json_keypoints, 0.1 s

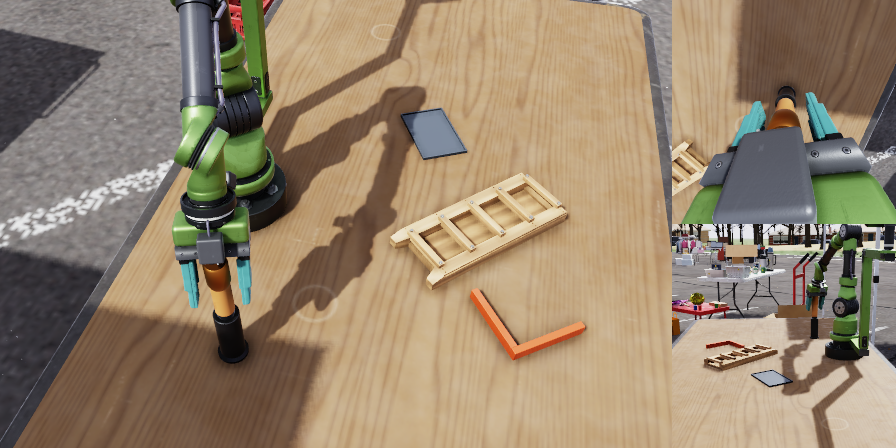R 98 -321 161, 10 -29 -95, -94 -34 1, 60. Camera 374 -795 888, -16 65 -74, 97 24 1
{"arm": {"points": [86.7, -286.1, 275.0, 135.8, -307.7, 160.5, 60.8, -334.6, 161.1]}}

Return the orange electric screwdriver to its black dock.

{"arm": {"points": [84.7, -282.3, 286.7, 133.9, -304.0, 172.2, 58.9, -330.9, 172.8]}}
